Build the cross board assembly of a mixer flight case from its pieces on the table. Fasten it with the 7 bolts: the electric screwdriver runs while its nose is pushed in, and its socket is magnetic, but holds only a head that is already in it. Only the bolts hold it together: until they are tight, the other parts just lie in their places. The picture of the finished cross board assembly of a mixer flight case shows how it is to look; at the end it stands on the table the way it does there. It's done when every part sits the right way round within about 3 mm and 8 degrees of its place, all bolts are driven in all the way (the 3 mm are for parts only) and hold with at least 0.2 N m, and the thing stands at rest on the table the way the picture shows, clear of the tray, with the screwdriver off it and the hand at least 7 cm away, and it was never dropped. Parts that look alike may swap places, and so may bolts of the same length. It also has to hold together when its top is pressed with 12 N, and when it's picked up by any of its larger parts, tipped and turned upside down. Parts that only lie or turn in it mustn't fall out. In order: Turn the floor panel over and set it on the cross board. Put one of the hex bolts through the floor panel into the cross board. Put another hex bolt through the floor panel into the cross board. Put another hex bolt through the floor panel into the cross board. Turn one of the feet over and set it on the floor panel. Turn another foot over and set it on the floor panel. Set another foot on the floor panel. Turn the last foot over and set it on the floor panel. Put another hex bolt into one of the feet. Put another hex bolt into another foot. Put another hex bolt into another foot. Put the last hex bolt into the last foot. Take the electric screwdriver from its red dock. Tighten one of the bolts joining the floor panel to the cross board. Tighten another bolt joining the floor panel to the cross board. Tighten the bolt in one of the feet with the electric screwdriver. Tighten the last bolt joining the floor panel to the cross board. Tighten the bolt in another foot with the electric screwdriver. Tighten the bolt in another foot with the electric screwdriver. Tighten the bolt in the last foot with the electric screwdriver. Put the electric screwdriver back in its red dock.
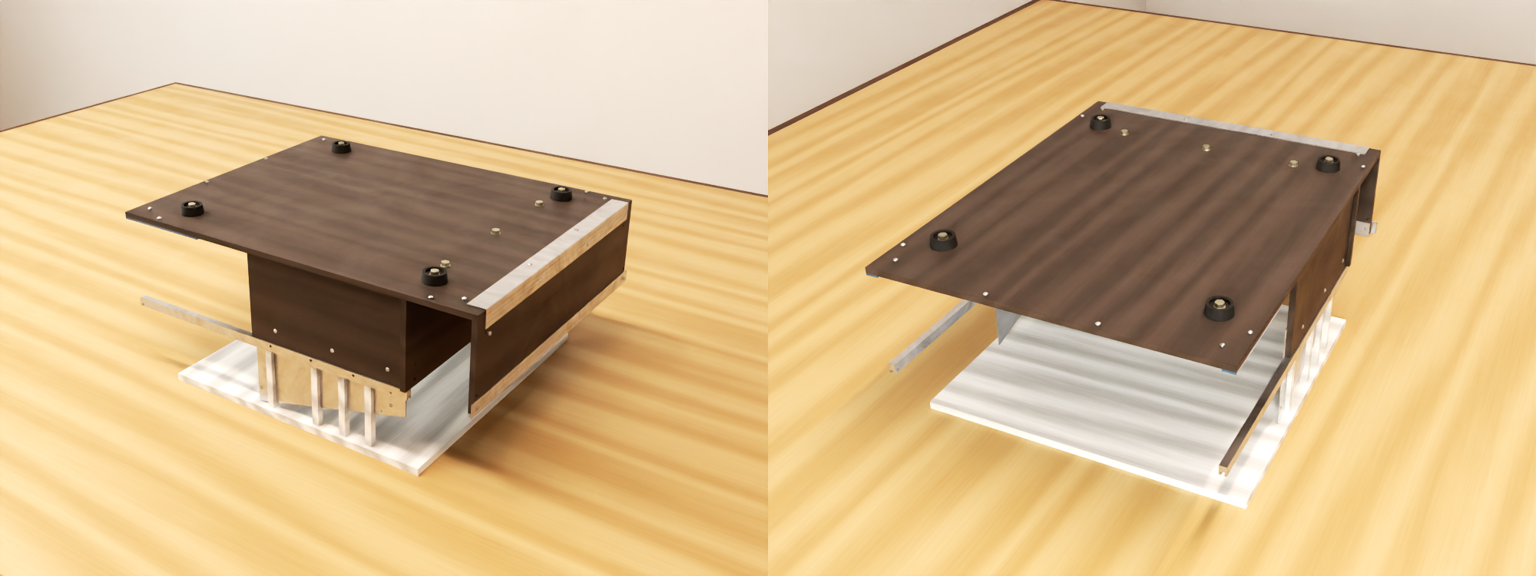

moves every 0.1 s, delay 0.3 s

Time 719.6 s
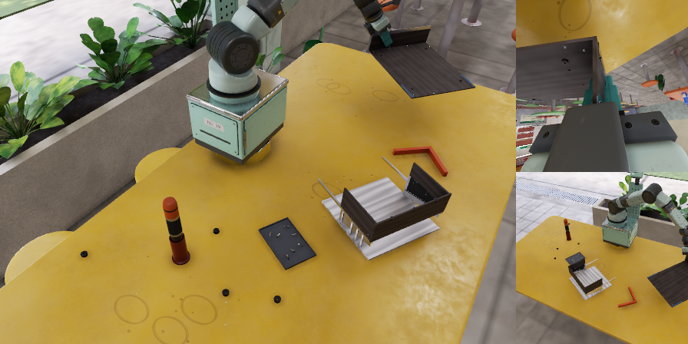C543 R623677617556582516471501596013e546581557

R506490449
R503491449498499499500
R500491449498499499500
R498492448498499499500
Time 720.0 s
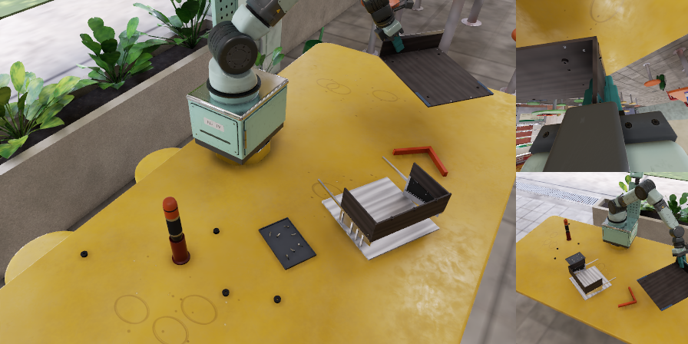C543 R628672594556581516469503595013e546574545

R495492449498499499500
R493493450
R491493449499499499500
R489494449499499499500
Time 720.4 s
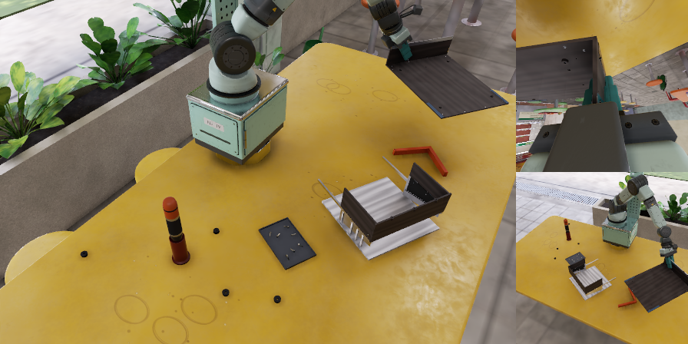C543 R627669573556581516467503594013e544567533

R486495451498499499500
R485495452498499499500
R484495451498499499500
R483495452498499499500
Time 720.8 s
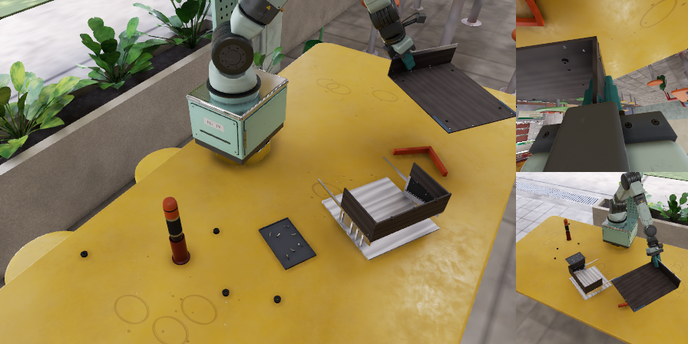C543 R623667552556581517465504594013e538561523

R481496453
R479497453498499500500
R478497455
R476498453499499499500
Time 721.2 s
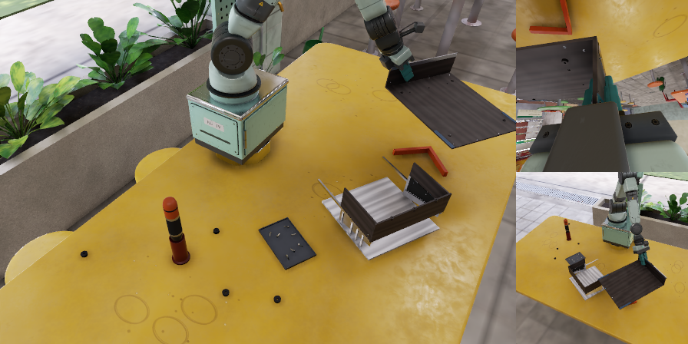C543 R617666535556581518464505593013e532556519

R476499456499499499500
R475499455498499499500
R474500457
R473501458499499499500
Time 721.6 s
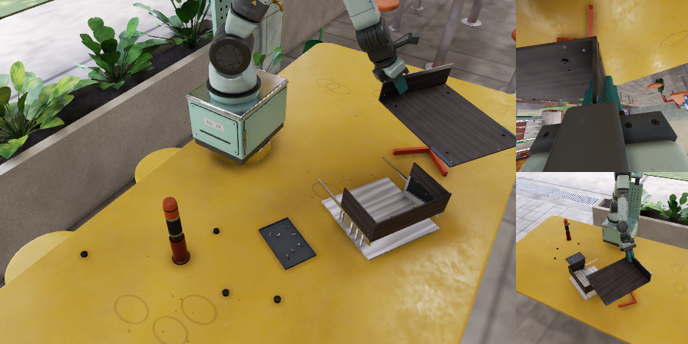C543 R606665513556581519462505592013e526553513

R471502457
R471502457498499499500
R470504459
R470505459
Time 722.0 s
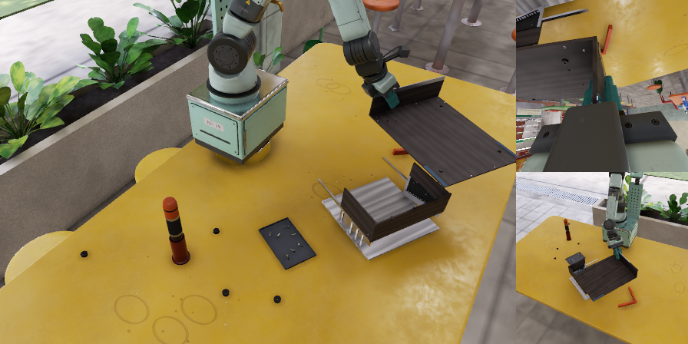C543 R595666495556581519460506591013e522551506

R469507460499499499500
R469508461
R471511465
R474513469499500499500
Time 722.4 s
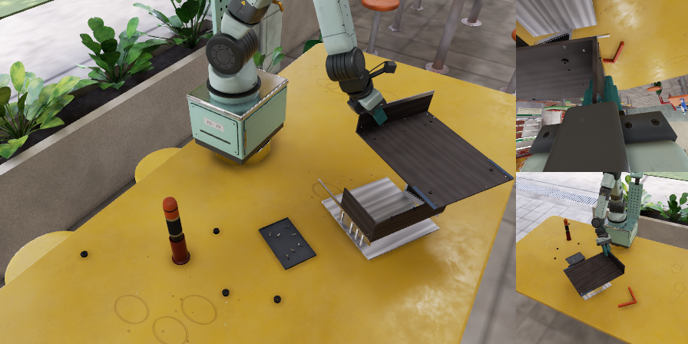C543 R583668478556581519459507591013e520551499

R478516473
R483518479498499499500
R489518487
R493518493
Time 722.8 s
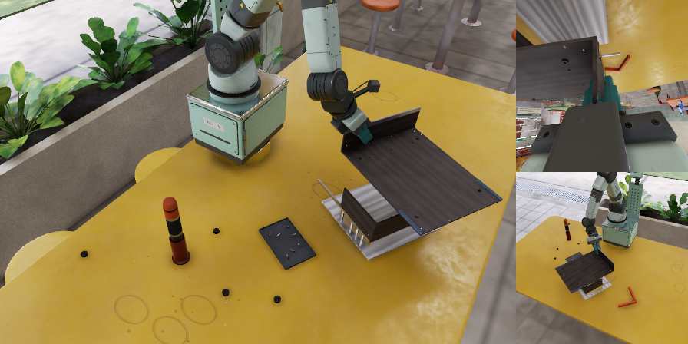C543 R571673464556581520457508590013e520554489

R497514497
R500508499
R501503499
hold
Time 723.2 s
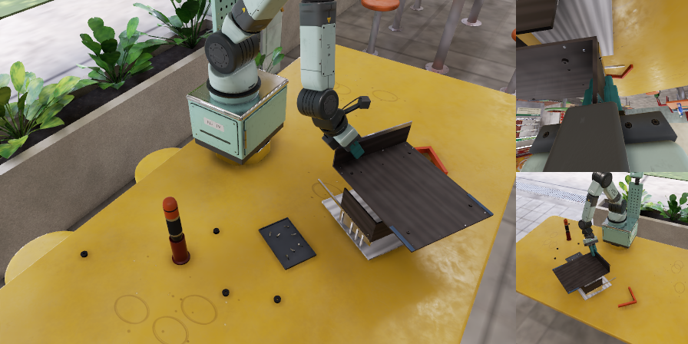C543 R567681459556581519457508590013e524559482

hold
hold
Re476496482
hold
hold
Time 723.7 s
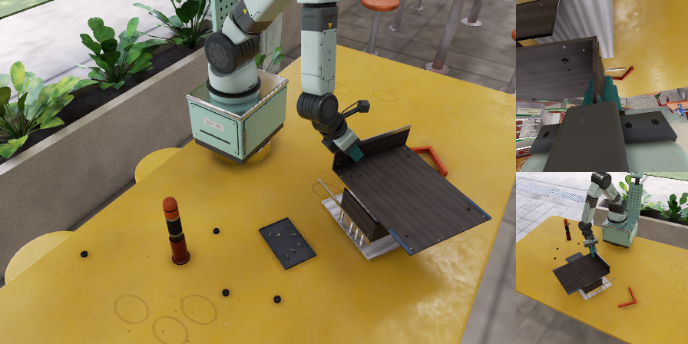C543 R567683459556581519457508590013e525561480

hold
hold
hold
hold
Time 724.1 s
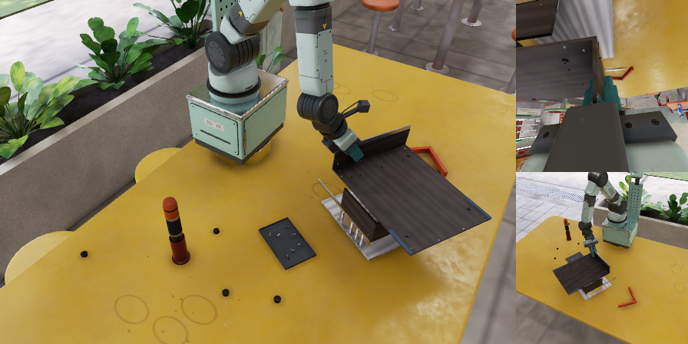C543 R567683459556581519457508590013e519560475

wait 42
R500500500
R500503500
R500505500
R500506499
R500506499
R500506499
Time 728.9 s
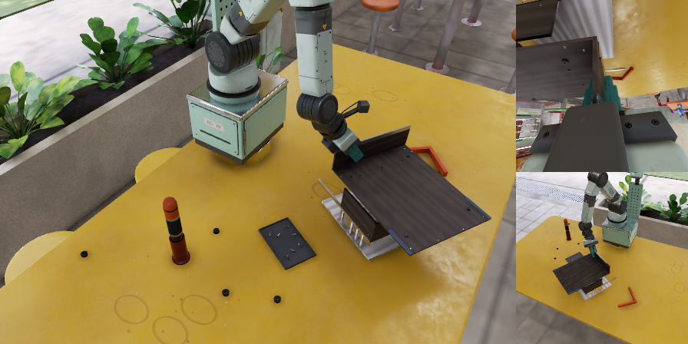C543 R567683459556581519457508590013e520560475

R500506500
R501504500
R500502500
hold
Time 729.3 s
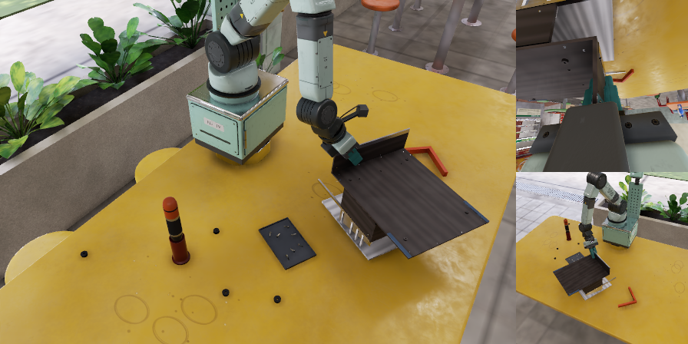C543 R567686459556581519457508590013e521562473

hold
hold
hold
Re497500497
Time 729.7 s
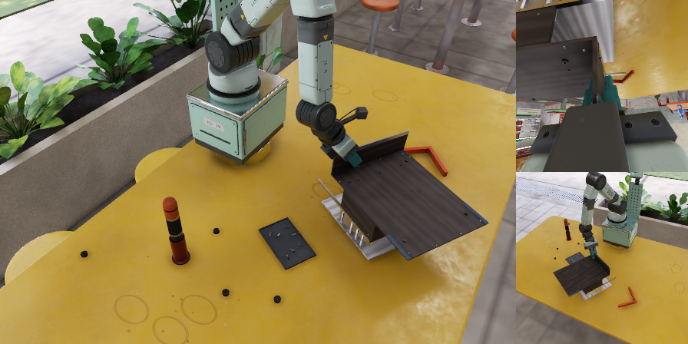C543 R567688459556581519457509590013e522563472

hold
hold
hold
hold
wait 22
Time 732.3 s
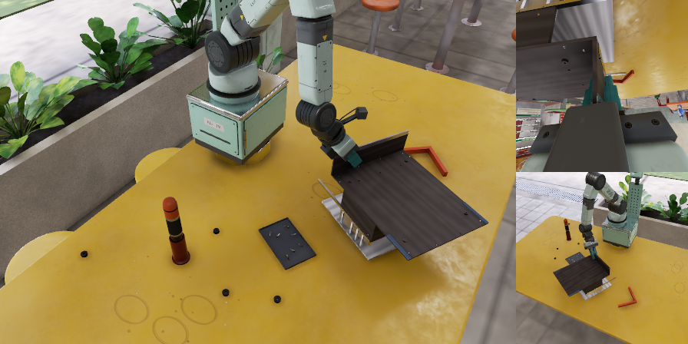C543 R567688459556581519457509590013e521563471

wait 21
R501500499500500501517
hold
hold
hold
hold
R496495499
R491488498
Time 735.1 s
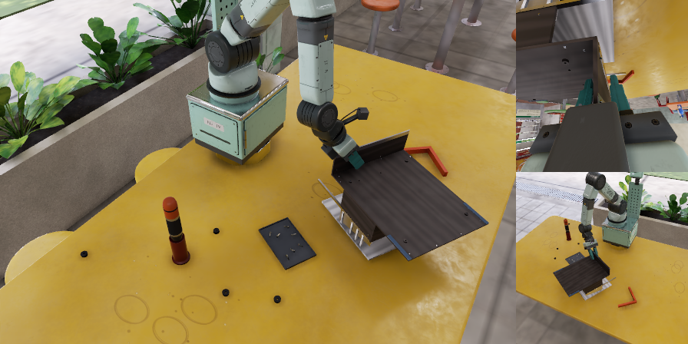C543 R567688459555581520457508590030e521563472

R487480495
R483475494
R481473494
R482474494
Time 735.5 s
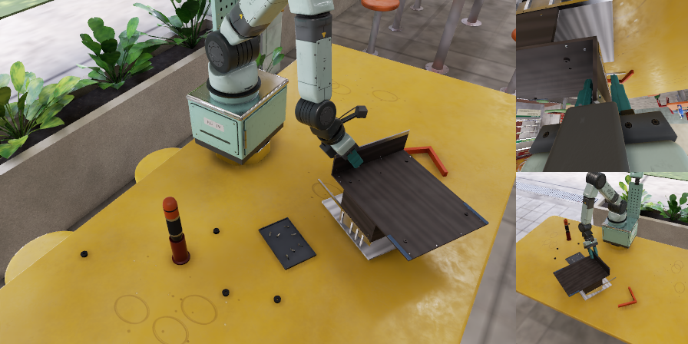C543 R565686459555581519457508590030e520562473

R486478495501500500500
R490483496502501501500
R492482497505503502500
R491478497509505503500
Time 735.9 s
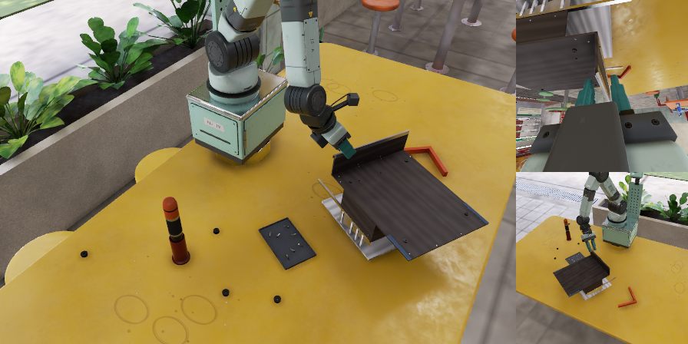C543 R558675456555581519457508590030e511554479

R490478497512507505500
R491482496515509506500
R492489496516510506500
R492494496517510505500
